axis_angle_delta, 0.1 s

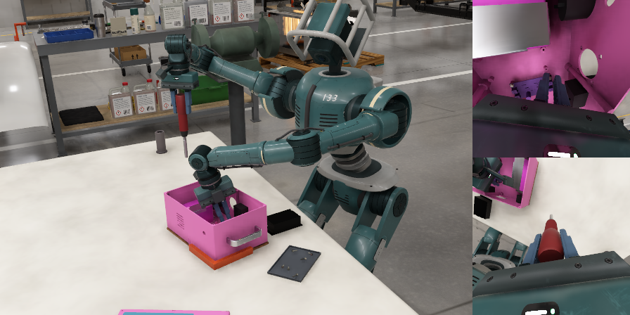R 419 -299 327, 2 1 -100, 49 -87 0, 34. L 468 -44 50, -22 16 -96, -89 37 27, 10. Base. Camera 1348 1114 833, -58 -72 -38, -76 64 -5

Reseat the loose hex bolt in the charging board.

right position: 0.0 0.0 0.1; gripper: 0.0
left position: 0.0 0.0 0.1; rotation: -0.07 0.06 -1.00 5.5
base: 0.0 0.0 0.0
